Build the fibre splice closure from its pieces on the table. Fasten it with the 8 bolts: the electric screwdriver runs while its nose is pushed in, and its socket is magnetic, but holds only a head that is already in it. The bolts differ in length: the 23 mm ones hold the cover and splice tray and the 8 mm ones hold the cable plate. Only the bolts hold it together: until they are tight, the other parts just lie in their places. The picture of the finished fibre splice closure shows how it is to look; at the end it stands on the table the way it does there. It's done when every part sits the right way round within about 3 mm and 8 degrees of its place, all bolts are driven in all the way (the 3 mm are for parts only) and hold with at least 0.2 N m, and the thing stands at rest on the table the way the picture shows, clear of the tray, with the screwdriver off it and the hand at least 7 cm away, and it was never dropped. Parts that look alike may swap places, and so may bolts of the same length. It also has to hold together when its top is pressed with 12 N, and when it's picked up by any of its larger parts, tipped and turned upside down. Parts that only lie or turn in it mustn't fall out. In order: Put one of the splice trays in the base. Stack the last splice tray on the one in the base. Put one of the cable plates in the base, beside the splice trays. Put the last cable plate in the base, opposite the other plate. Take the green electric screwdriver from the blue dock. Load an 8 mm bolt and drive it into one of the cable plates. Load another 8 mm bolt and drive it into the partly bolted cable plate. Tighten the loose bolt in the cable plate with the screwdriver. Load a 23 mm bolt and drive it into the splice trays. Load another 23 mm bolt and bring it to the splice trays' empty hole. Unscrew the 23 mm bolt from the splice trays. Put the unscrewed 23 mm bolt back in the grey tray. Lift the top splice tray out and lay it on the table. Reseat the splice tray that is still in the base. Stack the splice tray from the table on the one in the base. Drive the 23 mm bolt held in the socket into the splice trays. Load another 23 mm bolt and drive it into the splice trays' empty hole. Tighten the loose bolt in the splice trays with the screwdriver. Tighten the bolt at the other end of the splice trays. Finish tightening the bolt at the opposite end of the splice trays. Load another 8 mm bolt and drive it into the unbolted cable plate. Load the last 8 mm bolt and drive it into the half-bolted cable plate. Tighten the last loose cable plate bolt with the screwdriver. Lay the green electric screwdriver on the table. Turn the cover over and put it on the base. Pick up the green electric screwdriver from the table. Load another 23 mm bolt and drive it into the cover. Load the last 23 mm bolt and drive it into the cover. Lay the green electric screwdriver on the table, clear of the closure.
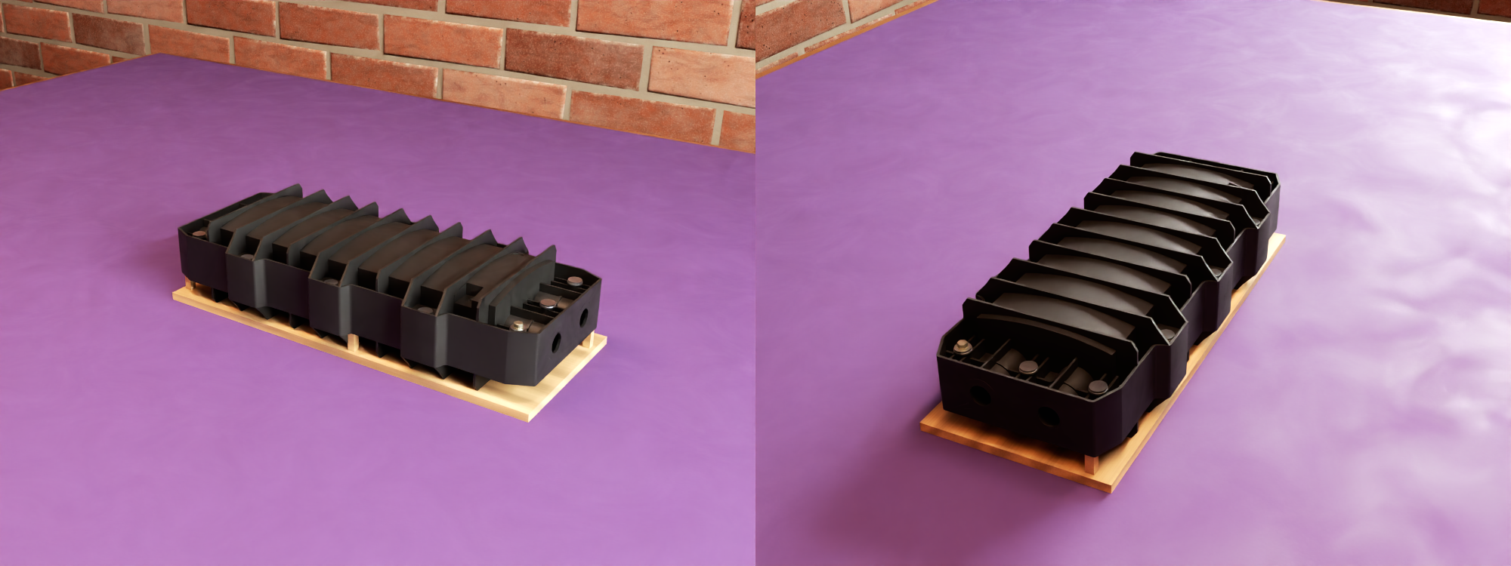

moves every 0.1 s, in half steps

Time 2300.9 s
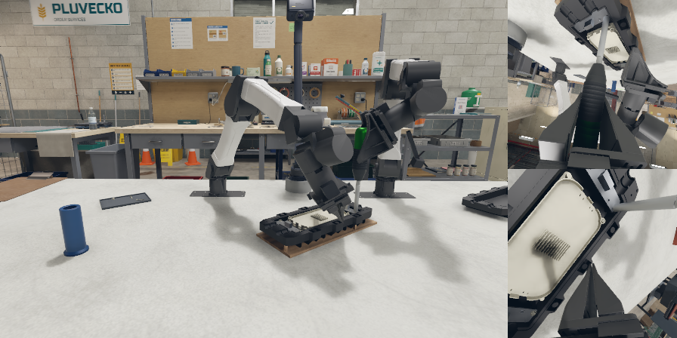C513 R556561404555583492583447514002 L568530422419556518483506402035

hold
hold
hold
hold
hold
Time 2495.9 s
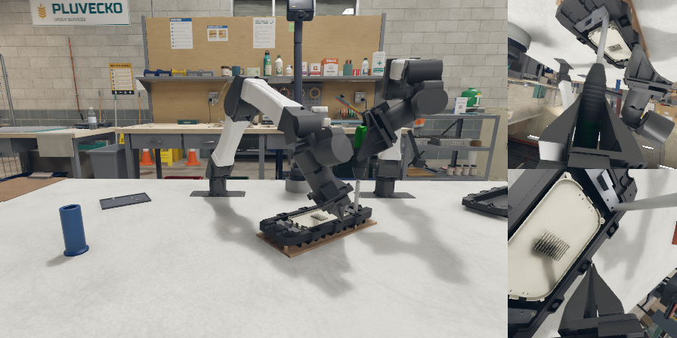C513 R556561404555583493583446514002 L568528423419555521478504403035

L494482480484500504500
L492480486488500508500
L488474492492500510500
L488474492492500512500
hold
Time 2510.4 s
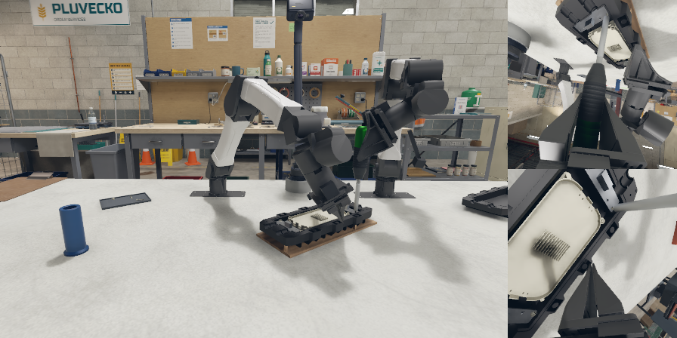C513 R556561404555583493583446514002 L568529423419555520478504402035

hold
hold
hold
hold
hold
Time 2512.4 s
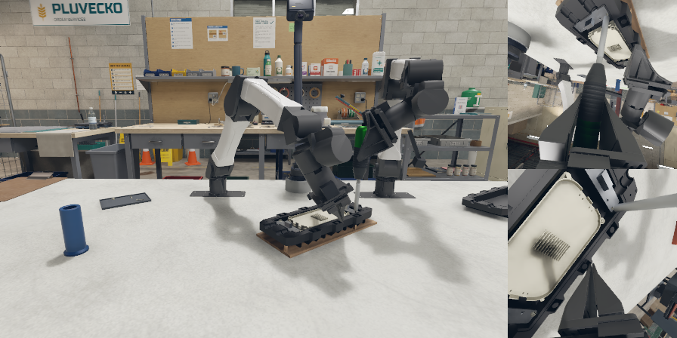C513 R556561404555583493583446514002 L568528423419555520479504402035

hold
hold
hold
hold
hold
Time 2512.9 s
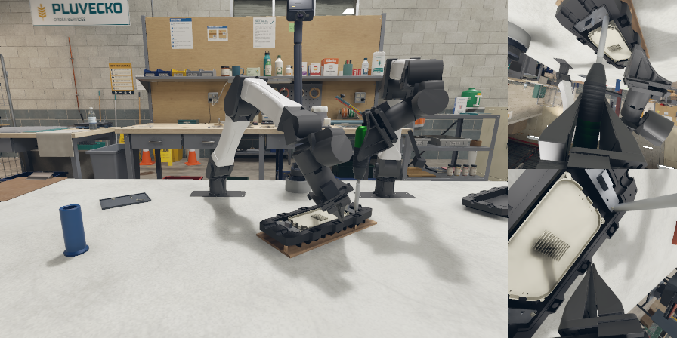C513 R556561404555583493583446514002 L568528423419555520479504402035

hold
hold
hold
hold
hold
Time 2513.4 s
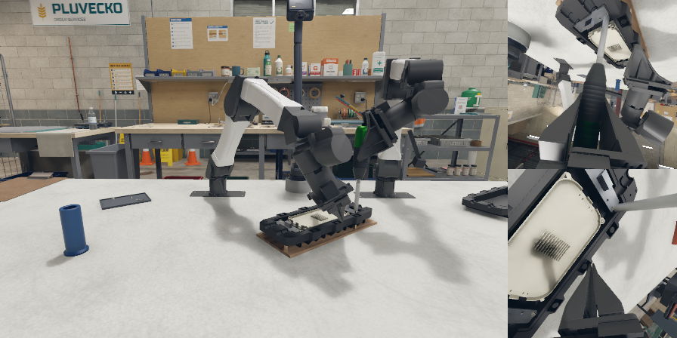C513 R556561404555583493583446514002 L568528423419555520479504402035

hold
hold
hold
hold
hold
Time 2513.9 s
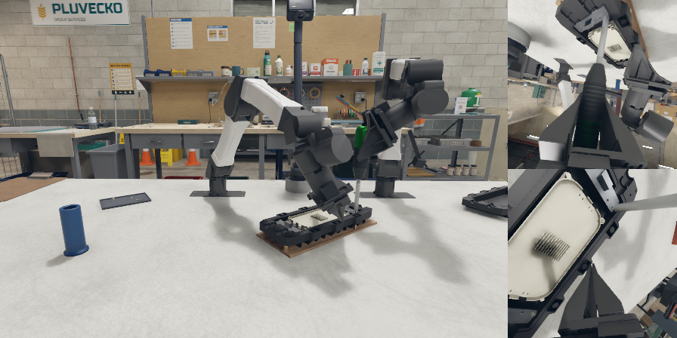C513 R556561404555583493583446514002 L568528423419555520479504402035

hold
hold
hold
hold
hold
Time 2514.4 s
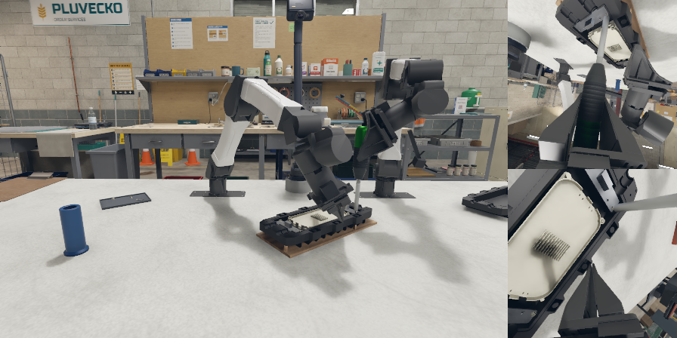C513 R556561404555583493583446514002 L568528423419555520479504402035

hold
hold
hold
hold
hold
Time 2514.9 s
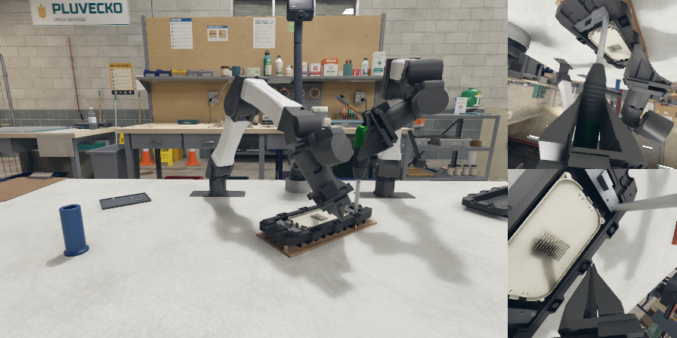C513 R556561404555583493583446514002 L568528423419555520479504402035

hold
hold
hold
hold
hold
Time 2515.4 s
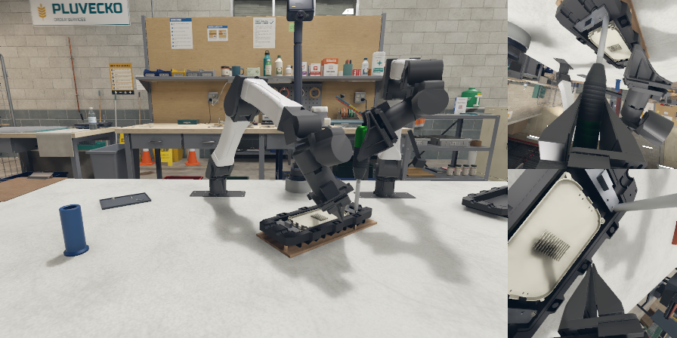C513 R556561404555583493583446514002 L568528423419555520479504402035

hold
hold
hold
hold
hold
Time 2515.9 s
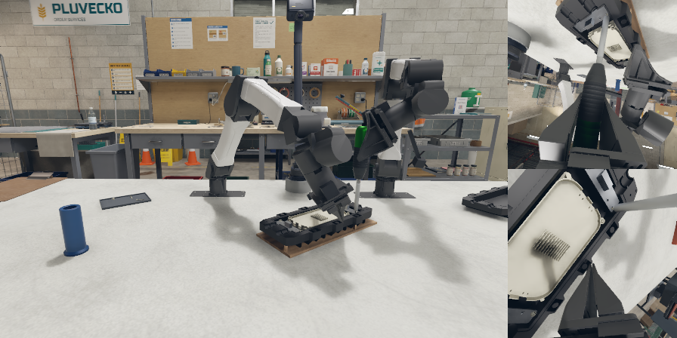C513 R556561404555583493583446514002 L568528423419555520479504402035

hold
hold
hold
hold
hold
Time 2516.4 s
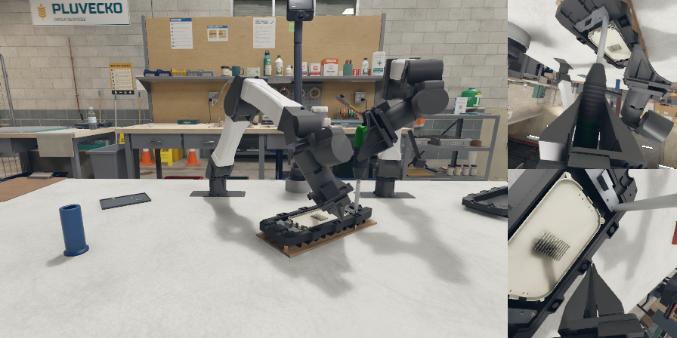C513 R556561404555583493583446514002 L568528423419555520479504402035

hold
hold
hold
hold
hold
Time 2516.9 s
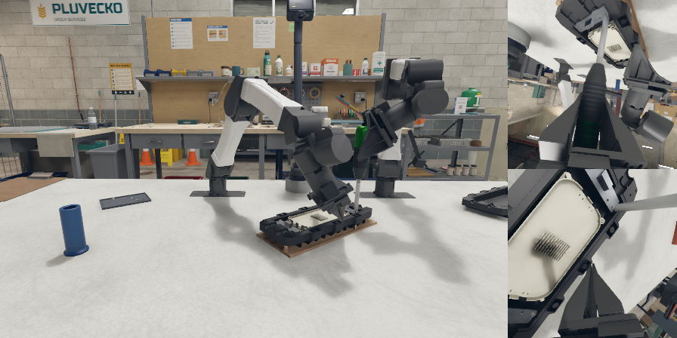C513 R556561404555583493583446514002 L568528423419555520479504402035

hold
hold
hold
hold
hold
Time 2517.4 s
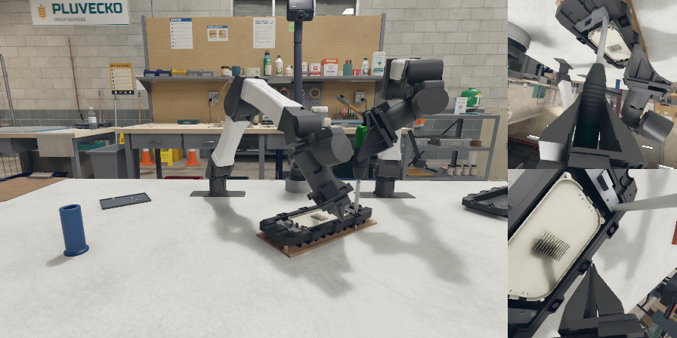C513 R556561404555583493583446514002 L568528423419555520479504402035

hold
hold
hold
hold
hold
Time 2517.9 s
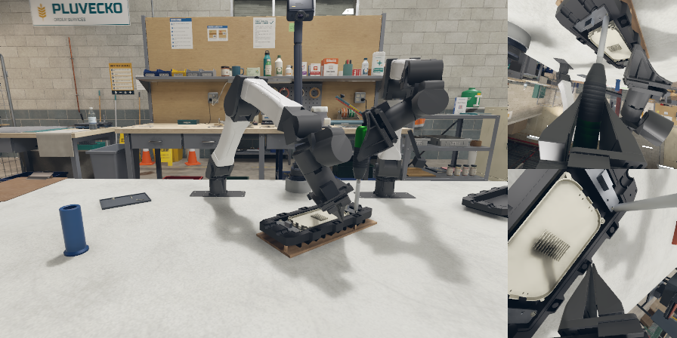C513 R556561404555583493583446514002 L568528423419555520479504402035

hold
hold
hold
L490480488494500510500
L488488488498500510500
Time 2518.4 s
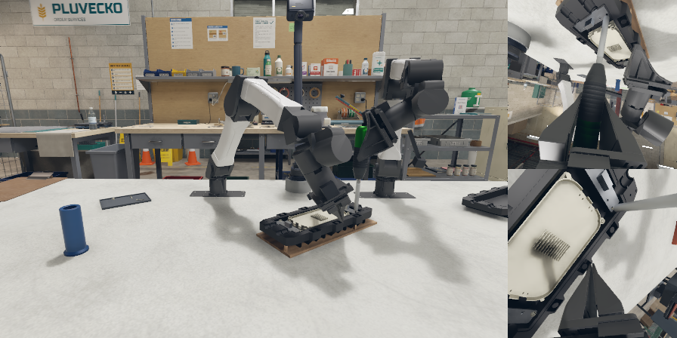C513 R556561404555583493583446514002 L568528423419555520479504402035

L486492488
hold
hold
hold
hold
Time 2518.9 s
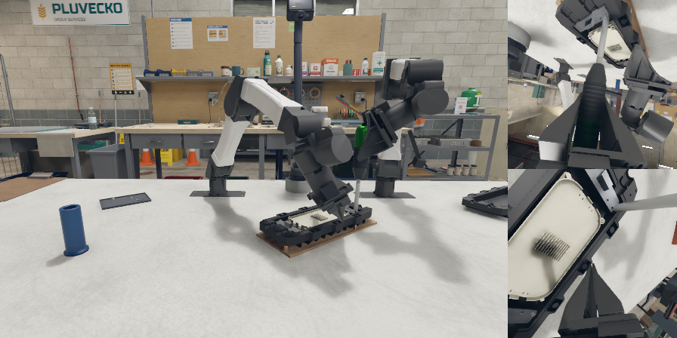C513 R556561404555583493583446514002 L568529423419555520478504402035

L488492488498500510500
hold
hold
hold
hold
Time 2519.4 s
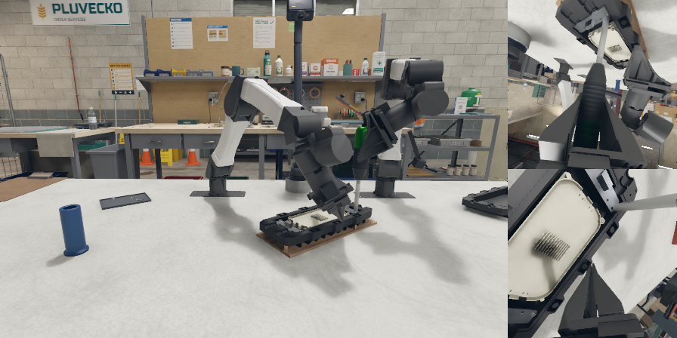C513 R556561404555583493583446514002 L568529423419555521479505402035

hold
hold
hold
hold
hold
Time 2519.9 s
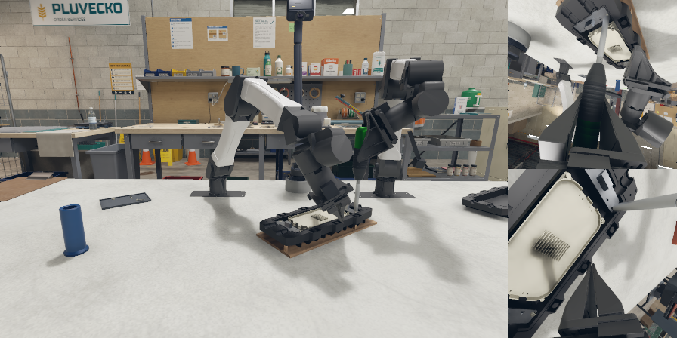C513 R556561404555583493583446514002 L568529423419555521479505402035

hold
hold
hold
hold
hold
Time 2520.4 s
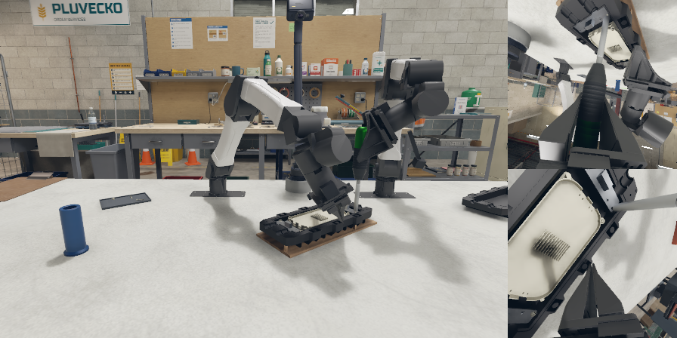C513 R556561404555583493583446514002 L568529423419555521479505402035

hold
hold
hold
hold
hold
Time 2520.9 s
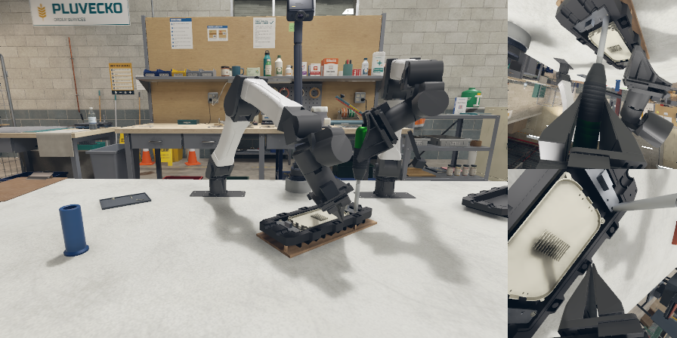C513 R556561404555583493583446514002 L568529423419555521479505402035

hold
hold
hold
hold
hold
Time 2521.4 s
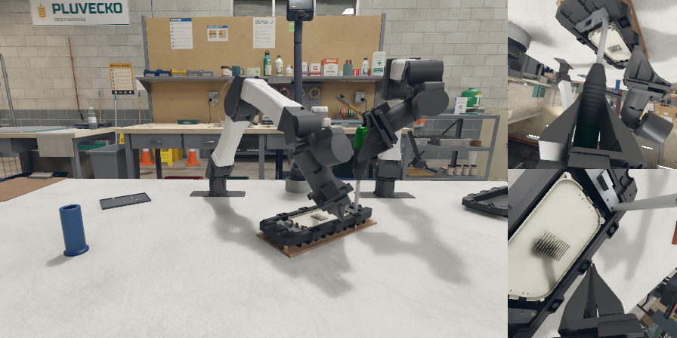C513 R556561404555583493583446514002 L568529423419555521479505402035

hold
hold
hold
hold
hold
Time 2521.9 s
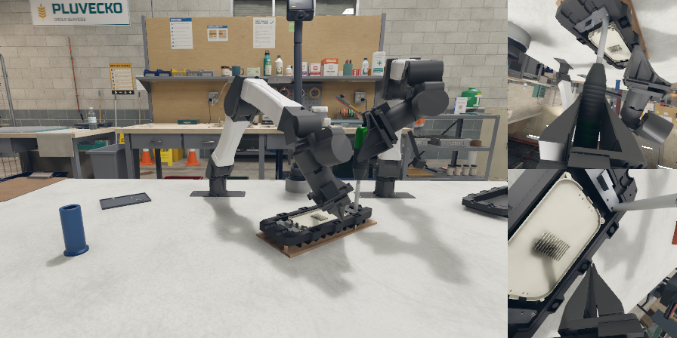C513 R556561404555583493583446514002 L568529423419555521479505402035

hold
hold
hold
hold
hold
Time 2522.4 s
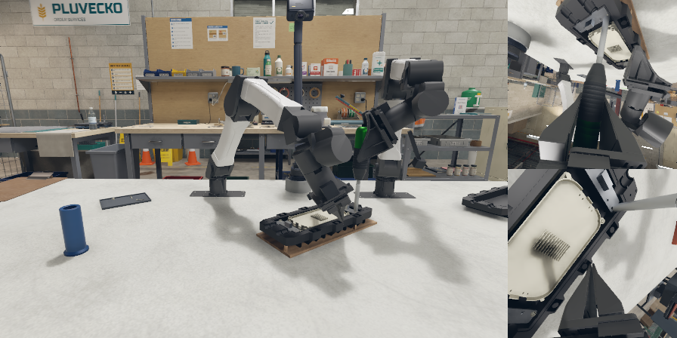C513 R556561404555583493583446514002 L568529423419555521479505402035

hold
hold
hold
hold
hold
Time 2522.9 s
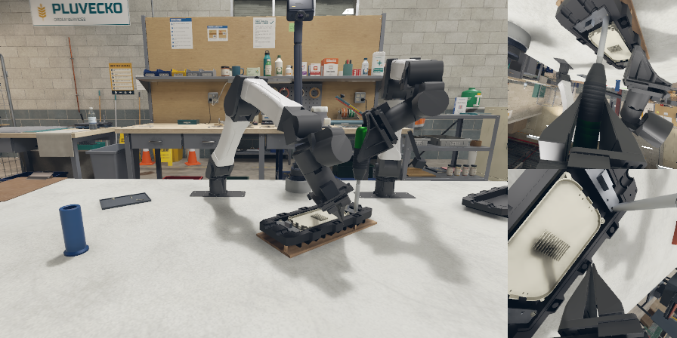C513 R556561404555583493583446514002 L568529423419555521479505402035

hold
hold
hold
hold
hold
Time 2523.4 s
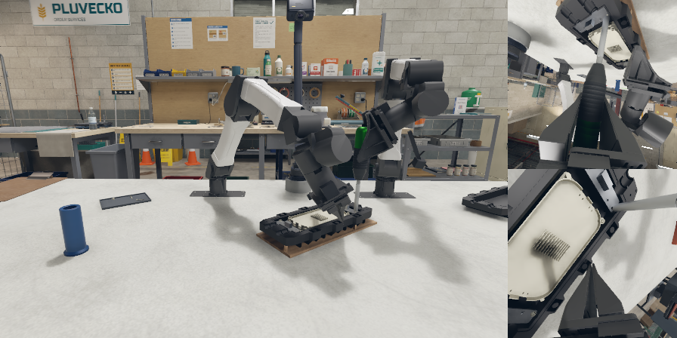C513 R556561404555583493583446514002 L568529423419555521479505402035

hold
hold
hold
hold
hold
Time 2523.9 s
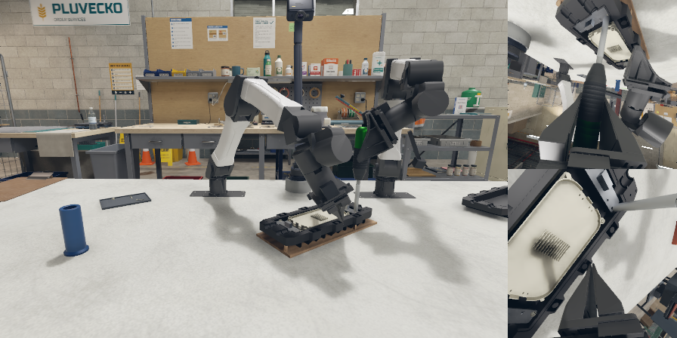C513 R556561404555583493583446514002 L568529423419555521479505402035

hold
hold
hold
hold
hold
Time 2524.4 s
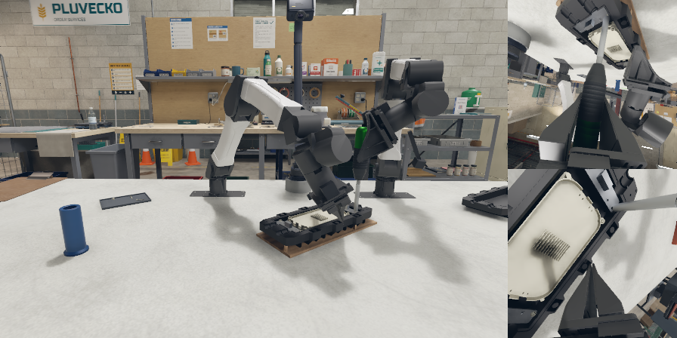C513 R556561404555583493583446514002 L568529423419555521479505402035

hold
hold
hold
hold
hold
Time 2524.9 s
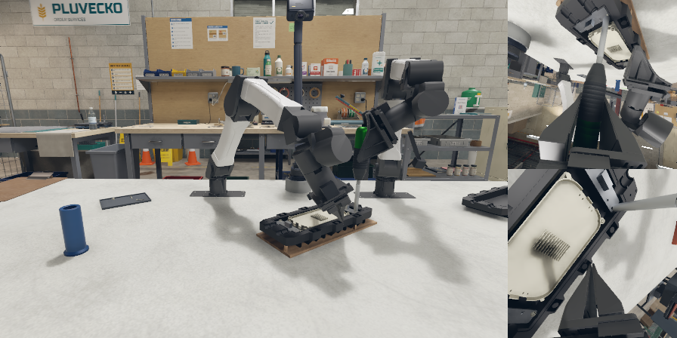C513 R556561404555583493583446514002 L568529423419555521479505402035

hold
hold
hold
hold
hold
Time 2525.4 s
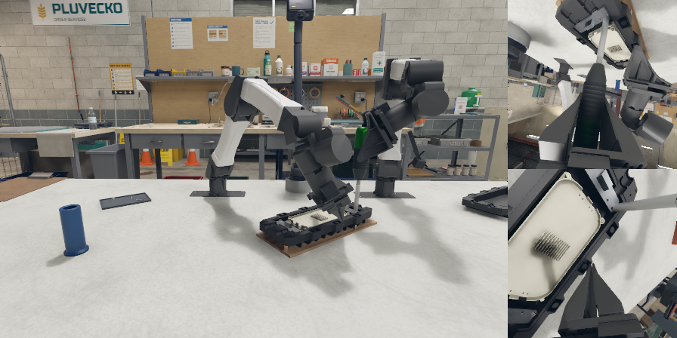C513 R556561404555583493583446514002 L568529423419555521479505402035

hold
hold
hold
hold
hold
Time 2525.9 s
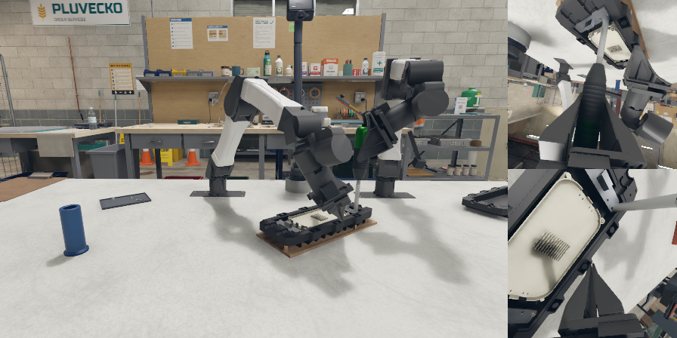C513 R556561404555583493583446514002 L568529423419555521479505402035

hold
hold
hold
hold
hold
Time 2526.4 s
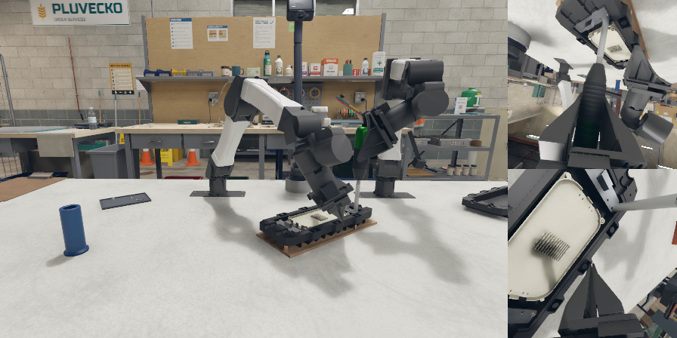C513 R556561404555583493583446514002 L568529423419555521479505402035

hold
hold
hold
hold
hold
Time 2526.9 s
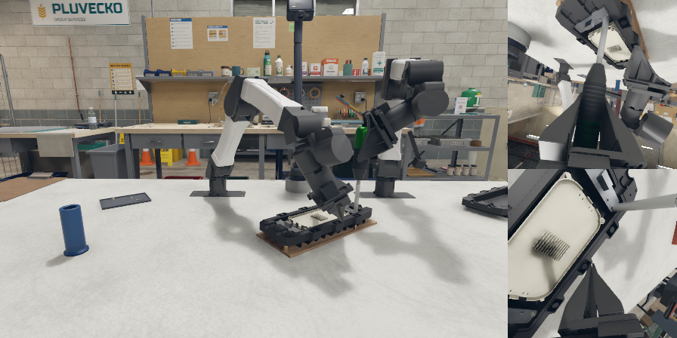C513 R556561404555583493583446514002 L568529423419555521479505402035

hold
hold
hold
hold
hold
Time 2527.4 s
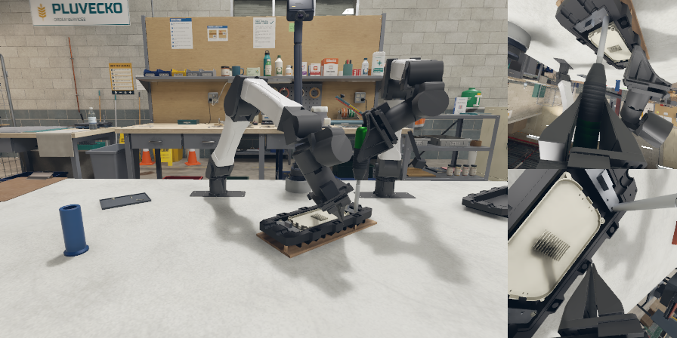C513 R556561404555583493583446514002 L568529423419555521479505402035

hold
hold
hold
hold
hold
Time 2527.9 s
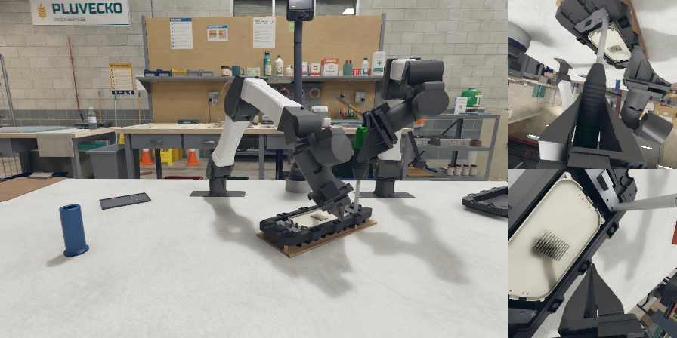C513 R556561404555583493583446514002 L568529423419555521479505402035

hold
hold
hold
hold
hold
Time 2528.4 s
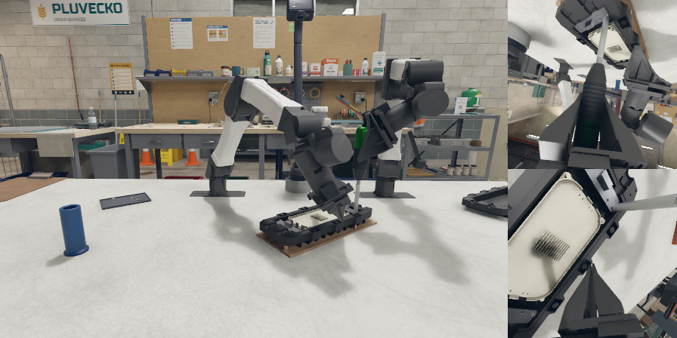C513 R556561404555583493583446514002 L568529423419555521479505402035

hold
hold
hold
hold
hold
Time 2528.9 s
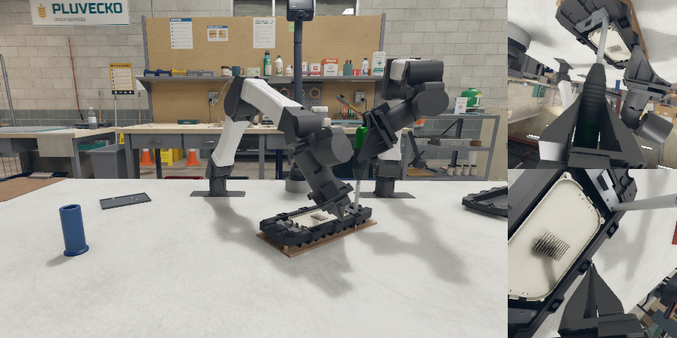C513 R556561404555583493583446514002 L568529423419555521479505402035

hold
hold
hold
hold
hold
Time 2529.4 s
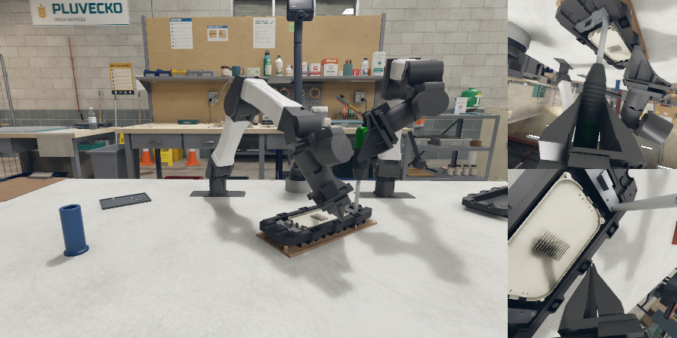C513 R556561404555583493583446514002 L568529423419555521479505402035

hold
L488482492
L488474496492500512500
L486472492490500514500
L484470486486500514500
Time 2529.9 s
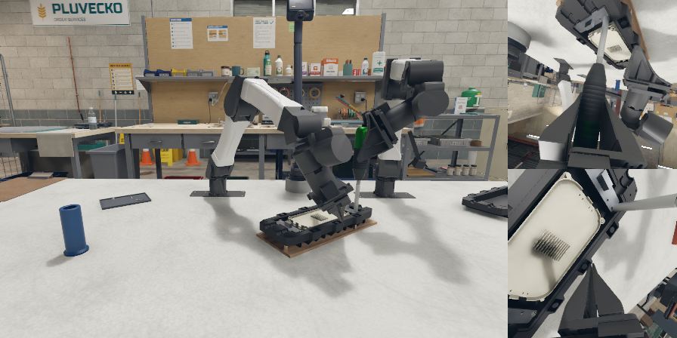C513 R556561404555583493583446514002 L568529423419555521479505402035

hold
L486472492490500512500
L488472492
hold
hold
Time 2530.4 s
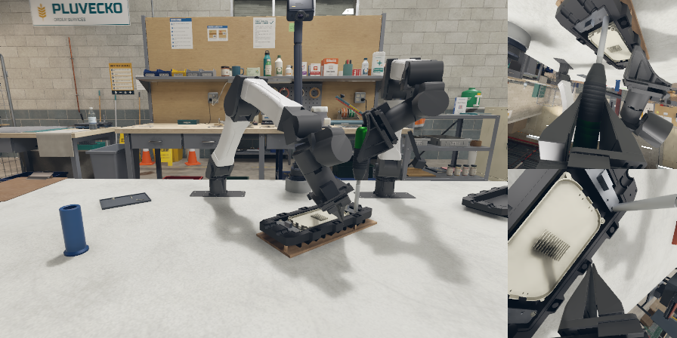C513 R556561404555583493583446514002 L568529423419555521479505402035

hold
hold
hold
hold
hold
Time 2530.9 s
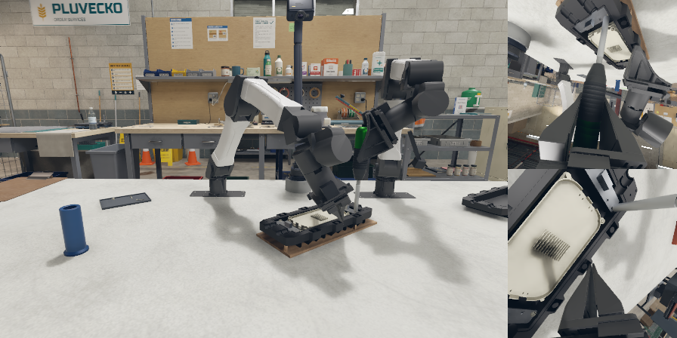C513 R556561404555583493583446514002 L568529423419555521479505402035

hold
hold
hold
hold
hold
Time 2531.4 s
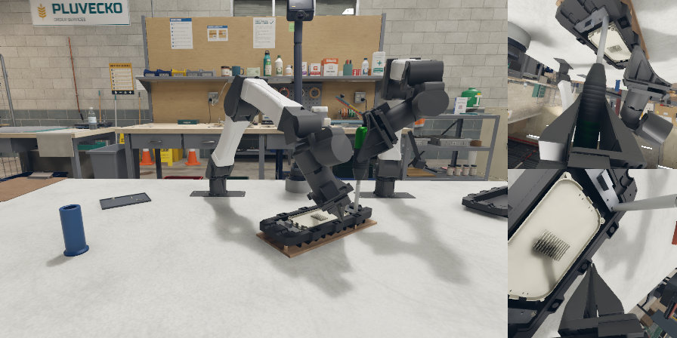C513 R556561404555583493583446514002 L568529423419555521479505402035

hold
hold
hold
hold
hold
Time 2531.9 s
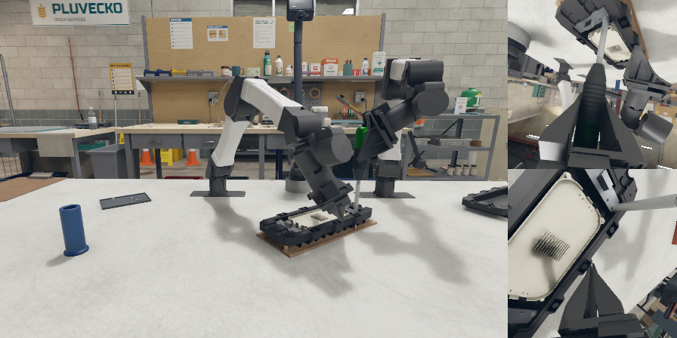C513 R556561404555583493583446514002 L568529423419555521479505402035

hold
hold
hold
hold
hold
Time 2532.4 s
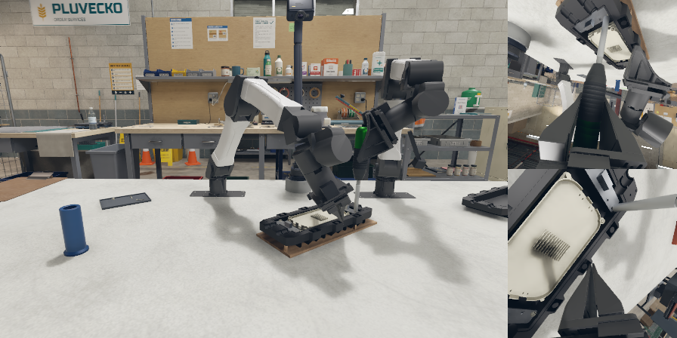C513 R556561404555583493583446514002 L568529423419555521479505402035

hold
hold
hold
hold
hold
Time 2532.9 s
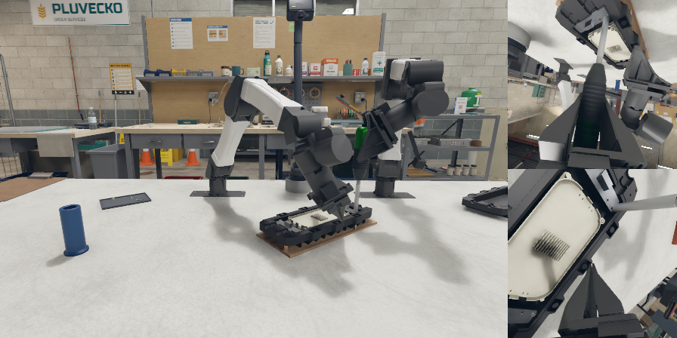C513 R556561404555583493583446514002 L568529423419555521479505402035

hold
hold
hold
hold
hold
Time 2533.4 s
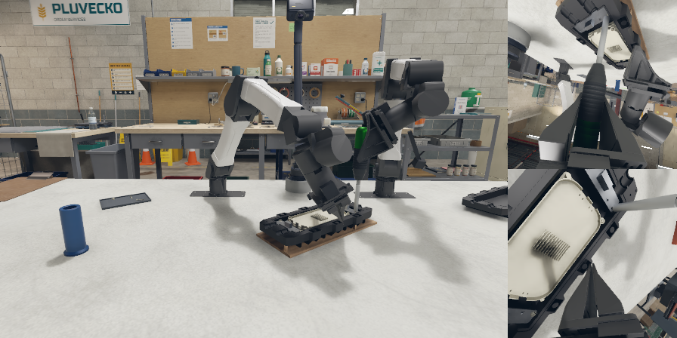C513 R556561404555583493583446514002 L568529423419555521479505402035

hold
hold
hold
hold
hold
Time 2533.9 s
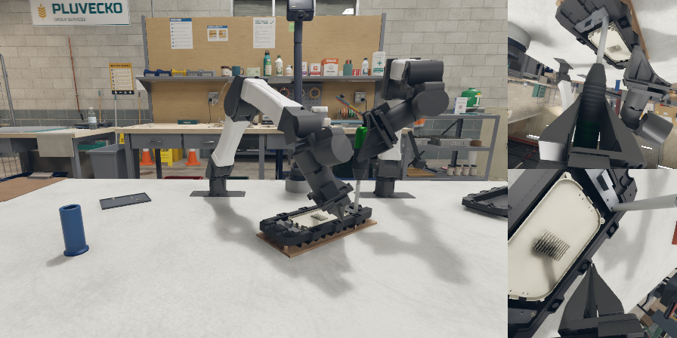C513 R556561404555583493583446514002 L568529423419555521479505402035

hold
hold
hold
hold
hold
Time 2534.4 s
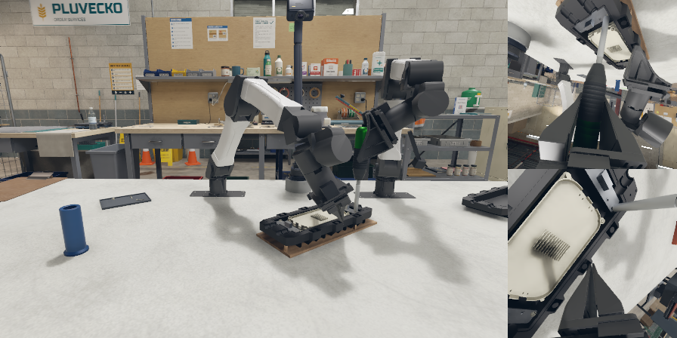C513 R556561404555583493583446514002 L568529423419555521479505402035

hold
hold
hold
hold
hold
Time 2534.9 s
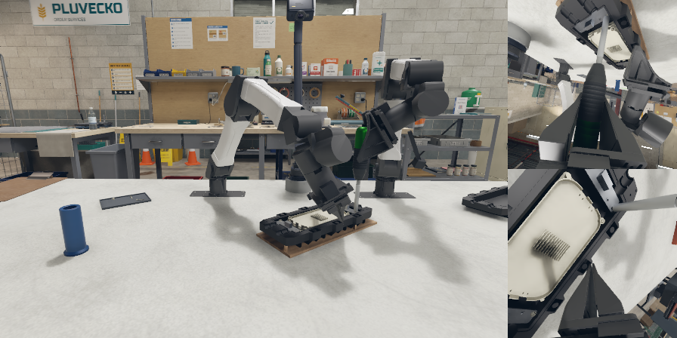C513 R556561404555583493583446514002 L568529423419555521479505402035

hold
hold
hold
hold
hold
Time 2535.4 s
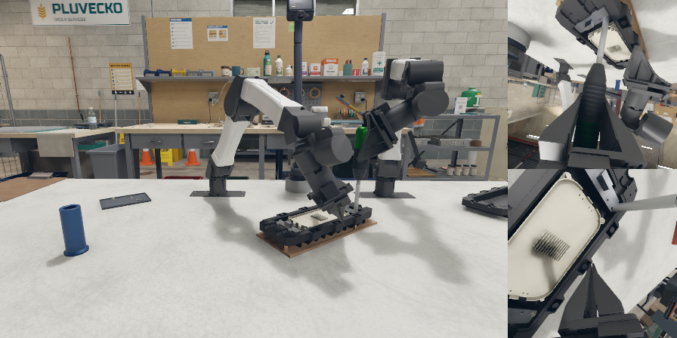C513 R556561404555583493583446514002 L568529423419555521479505402035

hold
hold
hold
hold
hold
